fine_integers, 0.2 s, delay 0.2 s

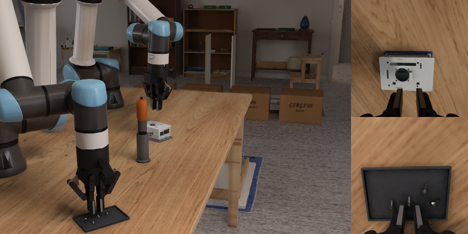R 471 -625 37, 0 1 -100, -67 -74 -1, 12. L 432 3 134, -5 1 -100, 90 -42 -5, 18. Camera 910 -1527 524, -25 93 -27, 97 26 0
47132,-62480,3709,-29192,11337,116,1160,43248,349,13360,-26210,-16653,654,1799

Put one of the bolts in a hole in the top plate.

47098,-62479,2735,-29149,11453,103,1162,43249,347,13359,-26188,-16648,655,1800
